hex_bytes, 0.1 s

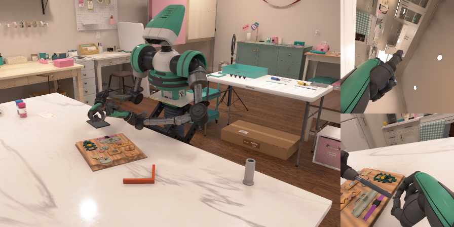R -393 633 1607, 47 64 -61, -74 -8 -66, 0, tips 18 39 106, 20 52 108, 7 44 65, -10 42 58, -21 41 53. L -315 454 1505, -51 -82 26, 64 -16 75, 0, tips 65 -95 80, 22 -36 72, 5 -36 73, -11 -29 65, -28 -39 71. Base. Camera 713, 1 34 94, 100 -2 0

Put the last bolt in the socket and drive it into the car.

800800800800800800FFF800800800800800800800800800800800800800800800800800800800800800FFF800800800800800800800800800800800800800800800800800800
